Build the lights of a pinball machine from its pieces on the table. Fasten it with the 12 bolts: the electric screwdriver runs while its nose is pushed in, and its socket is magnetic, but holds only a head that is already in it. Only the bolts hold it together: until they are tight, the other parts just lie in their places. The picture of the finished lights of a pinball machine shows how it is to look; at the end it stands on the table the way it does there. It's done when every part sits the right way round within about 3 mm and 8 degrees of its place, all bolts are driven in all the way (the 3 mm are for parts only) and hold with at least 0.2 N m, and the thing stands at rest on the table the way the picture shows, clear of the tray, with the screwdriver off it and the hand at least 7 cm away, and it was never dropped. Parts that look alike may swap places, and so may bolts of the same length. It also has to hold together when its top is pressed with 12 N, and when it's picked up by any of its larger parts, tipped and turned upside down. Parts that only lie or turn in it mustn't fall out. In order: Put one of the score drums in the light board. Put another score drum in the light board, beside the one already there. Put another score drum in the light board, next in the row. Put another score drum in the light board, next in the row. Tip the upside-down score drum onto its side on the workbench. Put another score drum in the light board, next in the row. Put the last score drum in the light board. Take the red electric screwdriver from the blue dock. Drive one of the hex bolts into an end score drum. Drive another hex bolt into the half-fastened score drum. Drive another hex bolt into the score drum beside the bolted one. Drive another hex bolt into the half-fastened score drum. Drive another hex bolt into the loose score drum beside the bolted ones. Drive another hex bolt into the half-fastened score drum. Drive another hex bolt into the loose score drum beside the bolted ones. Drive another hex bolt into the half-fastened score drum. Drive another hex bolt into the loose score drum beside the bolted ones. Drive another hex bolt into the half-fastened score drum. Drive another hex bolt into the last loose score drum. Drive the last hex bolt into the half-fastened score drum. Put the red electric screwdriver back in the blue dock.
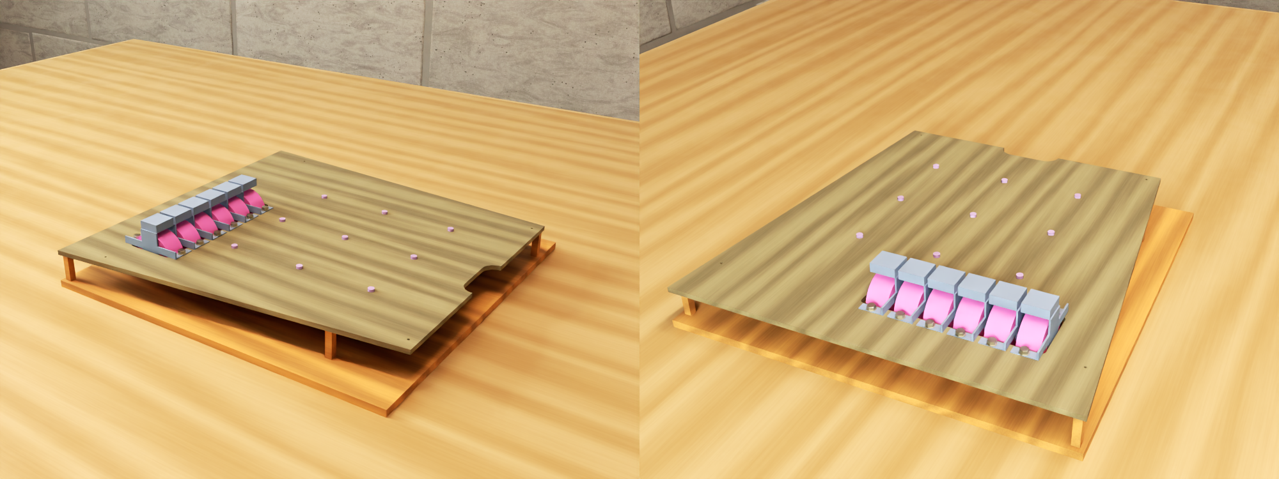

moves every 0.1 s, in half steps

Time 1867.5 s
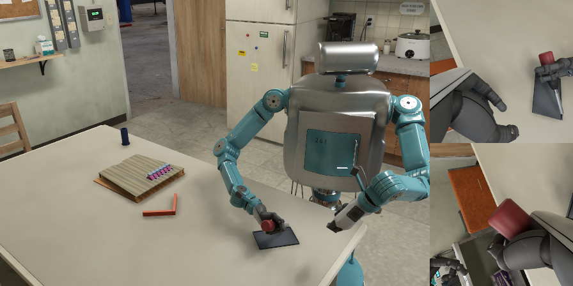C525 R557694501583463458503579439000t534565602i520540565m506539565e507680608 L588682486490568573566450556014t515474624i515432625m507456574e663662506

R523448516473494519500
R526452520471494519500
R526456522471494519500
R526458522471494519500
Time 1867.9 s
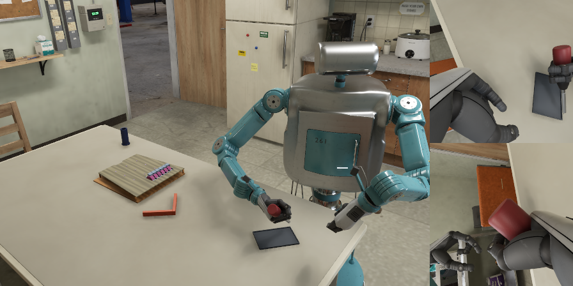C525 R562684505589468469496564423000t534565602i520540565m506539565e506679611 L588682486490568573566450556014t515474624i515432625m507456574e663662506

R526460524471494519500e493494509
R525462526471494521500
R525466526473492521500
R525468526471492519500
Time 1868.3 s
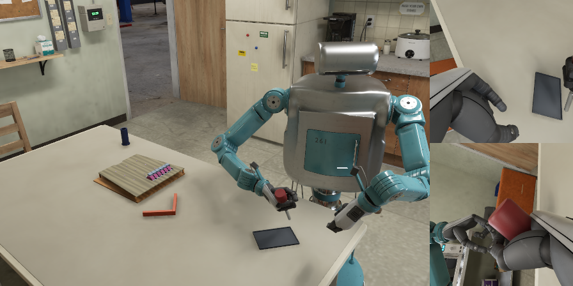C525 R568676511595476479492546411000t534565602i520540565m506539565e505678613 L588682486490568573566450556014t515474624i515432625m507456574e662662506

R525472528471494519500
R525476528471494519500
R525478530471494519500
R525480530471494519500
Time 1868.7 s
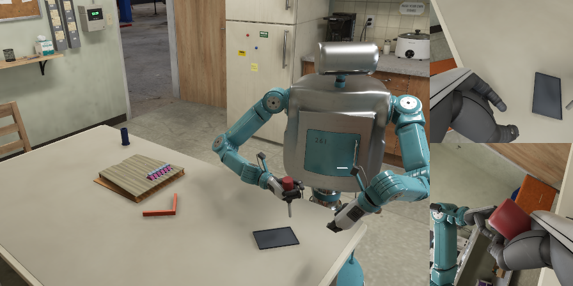C525 R574671517598486487491524403000t534565602i520540565m506539565e506679616 L588682486490568573566450556014t515474624i515432625m507456574e662662506

R525482530473494519500
R523486529475494518500m499507492
R516490522482496513500
R506496511491498506500
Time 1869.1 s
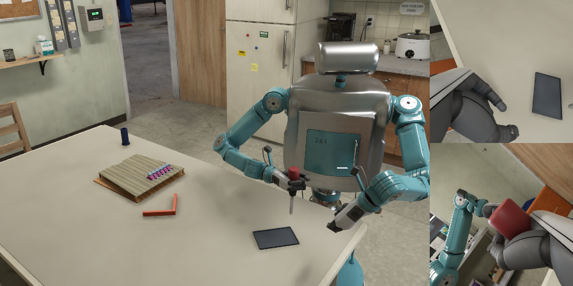C525 R578668523600497492492506400000t534565602i520540565m505539565e507680619 L588682486490568573566450556014t515474624i515432625m507456574e662662506

hold
hold
hold
R500498500500498502500m501507492
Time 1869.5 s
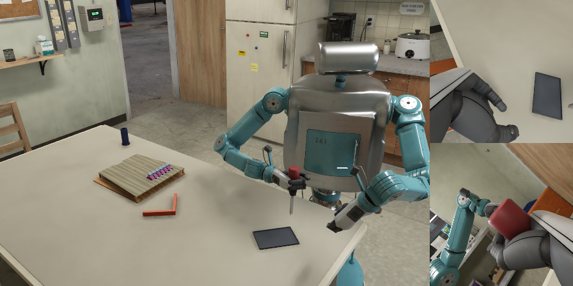C525 R579668524600497492493504400000t534565602i520540565m505539565e508680619 L588682486490568573566450556014t515474624i515432625m507456574e662662506

hold
R500500500
hold
hold
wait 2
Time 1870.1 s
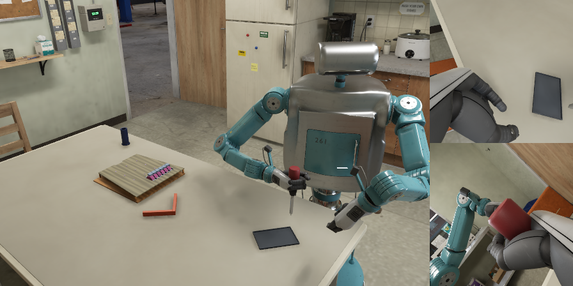C525 R579668524600497493493504400000t534565602i520540565m506539565e507680619 L588682486490568573566450556014t515474624i515432625m507456574e662662506

hold
hold
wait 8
Rm499507492 B500499499
B498492495
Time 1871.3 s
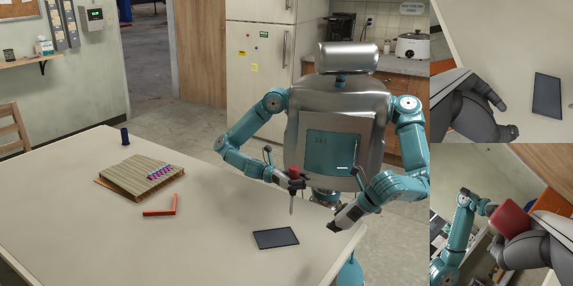C525 R578668524600498493493504400000t534565602i520540565m505539565e507680619 L588682486490568573566450556014t515474624i515432625m507456574e662662506

B495481488
B492468480
B490457473
B488449468
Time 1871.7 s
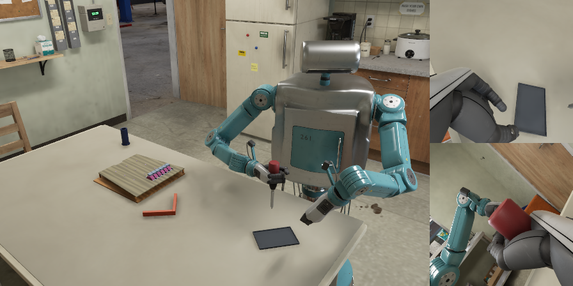C525 R559668536599498486486504401000t534565602i520540565m505539565e497680632 L566682497495568573569450551014t515474624i515432625m507456574e645662511

Rm501507492 B486444464
B484441462
B484441462
B486444464
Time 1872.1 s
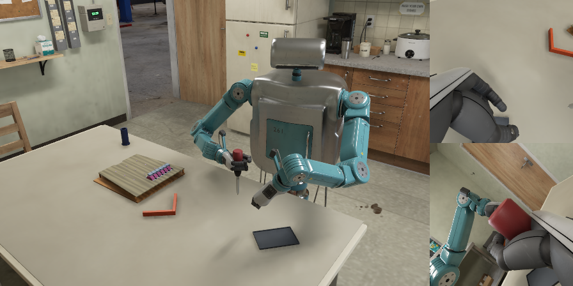C525 R529668559597497475475504403000t534565602i520540565m506539565e479680662 L531681520504568573575450543014t515474624i515432625m507456574e612662524

B487450468
B489458473
B492469480
B496481487
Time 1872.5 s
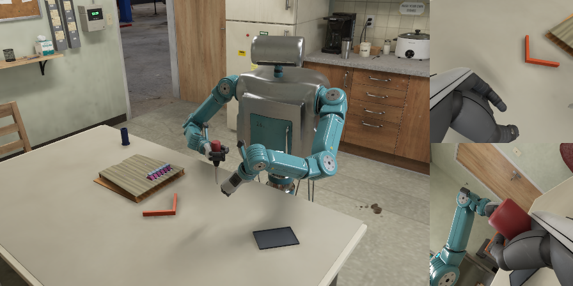C525 R510668577595497467468504405000t534565602i520540565m506539565e467680685 L510681537509568573578450537014t515474624i515432625m507456574e588662537

B499492494
B500492495
B501483490
B501469482
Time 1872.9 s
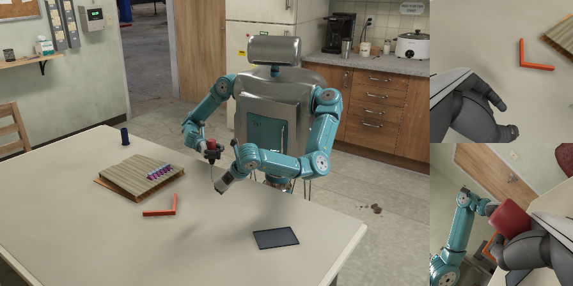C525 R505668581594498465465504406000t534565602i520540565m506539565e464680691 L503682541511568573579450535014t515474624i515432625m507456574e582662539

B501457474
B501447468
B501441465
Rm500507492 B500438463
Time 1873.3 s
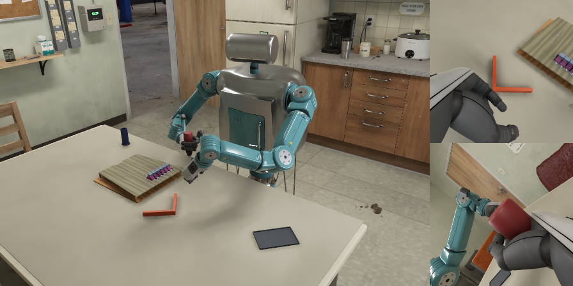C525 R478668602590497456456504410000t534565602i520540565m506539565e450680713 L472682563518568571582450527014t515474624i515432625m507456574e553662551

B500439463
B501441465
B501447468
B501455472
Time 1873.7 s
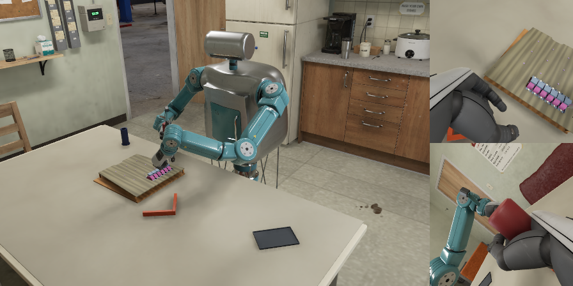C525 R453668627585497447447504415000t534565602i520540565m506539565e437680741 L443682589526568569584449518014t515474624i515432625m507456574e521662569

B501465479
B500477486
Rm499507492 B500490494
hold
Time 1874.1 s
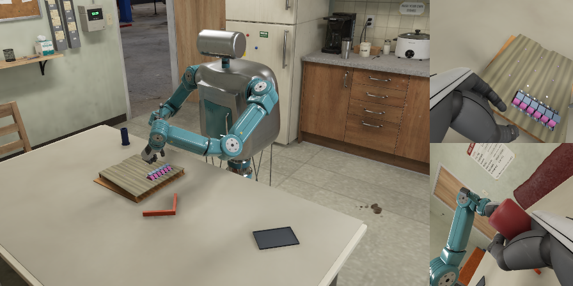C525 R445668636583497444444504417000t534565602i520540565m505539565e432680754 L434681598528568568585450515014t515474624i515432625m507456574e508662578

hold
hold
hold
Rm500507492
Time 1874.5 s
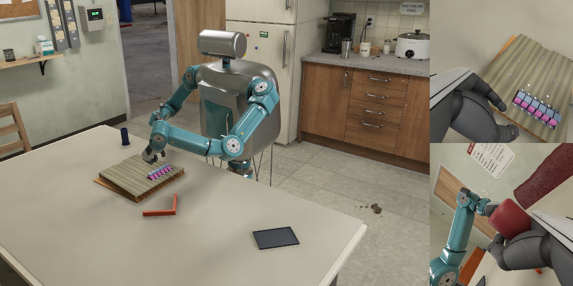C525 R445668635583497444444504417000t534565602i520540565m505539565e432680753 L434682598528568568585450515014t515474624i515432625m507456574e509662578

hold
Rm501507492
hold
hold
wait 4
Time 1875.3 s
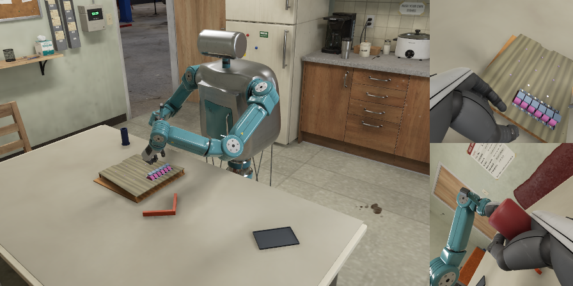C525 R445668635583497444444504417000t534565602i520540565m506539565e432680753 L434682598528568568585450515014t515474624i515432625m507456574e509662578

hold
hold
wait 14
Rm499507492
hold
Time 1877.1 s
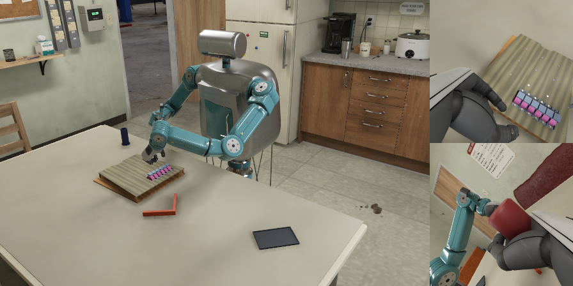C525 R445668635583497444444504417000t534565602i520540565m505539565e432680753 L434682598528568568585450515014t515474624i515432625m507456574e509662578

hold
hold
hold
Rm501507492
hold
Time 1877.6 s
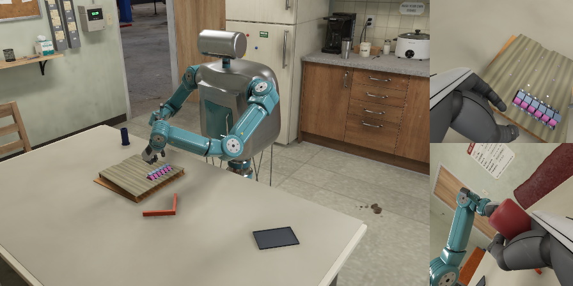C525 R445668635583497444444504417000t534565602i520540565m505539565e432680753 L434682598528568568585450515014t515474624i515432625m507456574e509662578

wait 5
Ri501509493
hold
hold
hold
hold
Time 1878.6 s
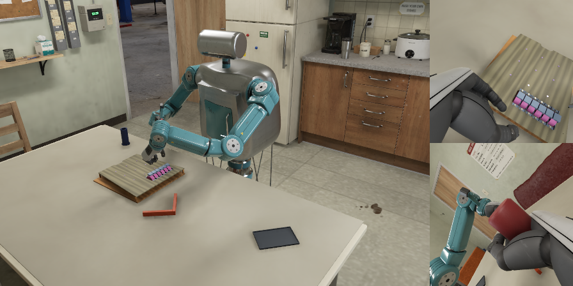C525 R445668635583497444444504417000t534565602i520540566m506539565e432680753 L434682598528568568585450515014t515474624i515432625m507456574e509662578

hold
hold
Ri501509492
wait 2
Rm499507491
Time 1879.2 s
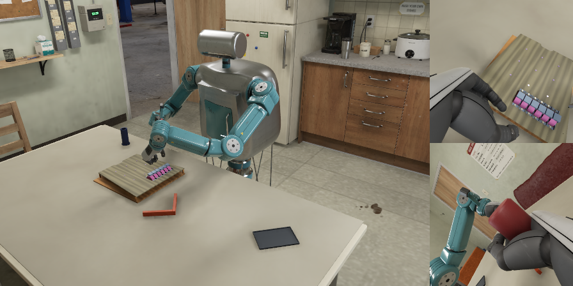C525 R445668635583497444444504417000t534565602i520540565m506539565e432680753 L434682598528568568585450515014t515474624i515432625m507456574e509662578

hold
hold
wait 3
Rm501508492
hold
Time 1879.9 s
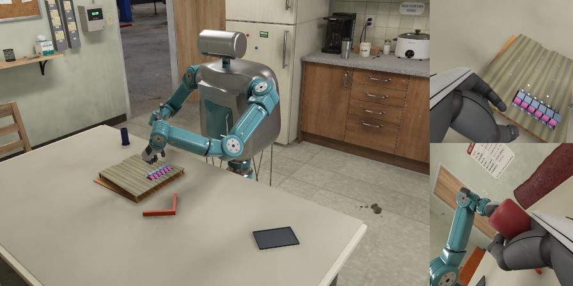C525 R445668635583497444444504417000t534565602i520540565m505539564e432680753 L434682598528568568585450515014t515474624i515432625m507456574e509662578

hold
hold
hold
hold
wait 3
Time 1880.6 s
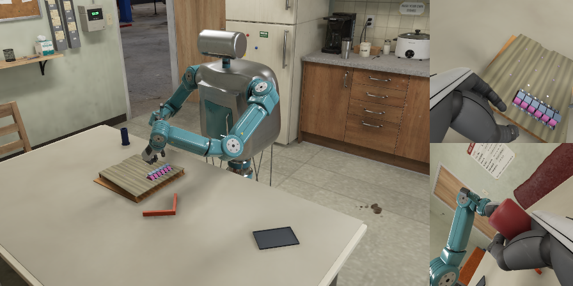C525 R445668635583497444444504417000t534565602i520540565m506539565e432680753 L434682598528568568585450515014t515474624i515432625m507456574e509662578

hold
hold
hold
R500514500i502509492
R500534498
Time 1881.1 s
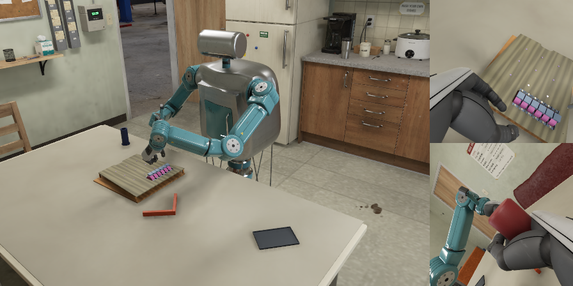C525 R445670635583497444444504417000t534565602i521540565m506539565e433681753 L434682598528568568585450515014t515474624i515432625m507456574e509662578

R502544498
R502544498
R502534498
R500522500m499508492
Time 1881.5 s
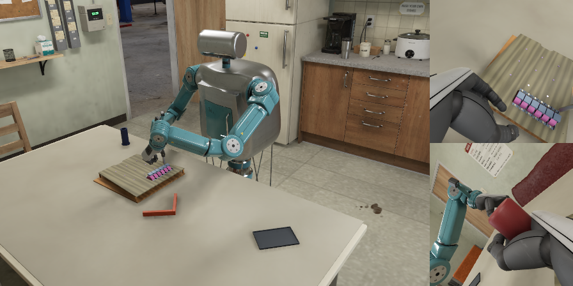C525 R446679635583497444444504417000t534565602i521540565m506539565e439685752 L434682598528568568585450515014t515474624i515432625m507456574e509662578

R500512500
R500508500i501509492
hold
hold
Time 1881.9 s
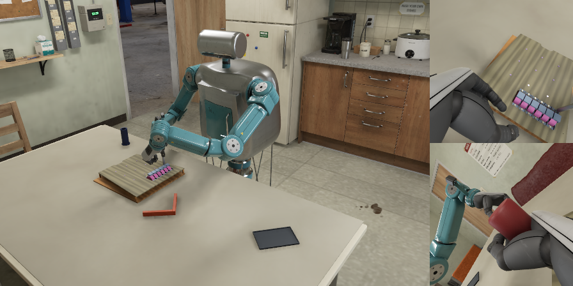C525 R446680635583497444444504417000t534565602i521539565m505539565e440686751 L434682598528568568585450515014t515474624i515432625m507456574e509662578

hold
Ri501509492
Rm500508493
hold
R500500500
Rm501508492
hold
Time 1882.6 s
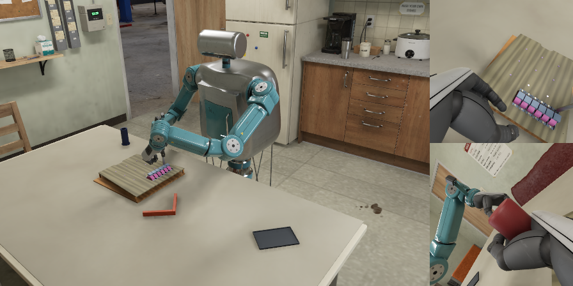C525 R446680635583497444444504417000t534565602i520540565m505540565e440686751 L434682598528568568585450515014t515474624i515432625m507456574e509662578

hold
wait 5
Ri500509493
hold
hold
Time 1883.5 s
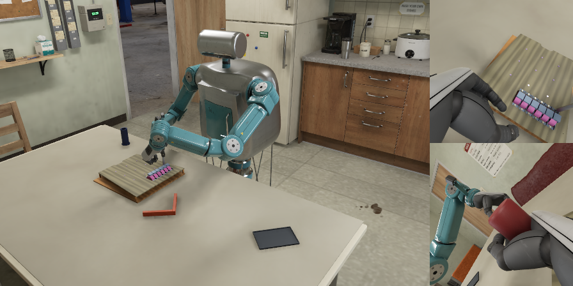C525 R446680635583497444444504417000t534565602i520540566m506540565e440686751 L434682598528568568585450515014t515474624i515432625m507456574e509662578

Rm500507492
hold
hold
Ri502509492
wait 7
Ri501508492m499507491
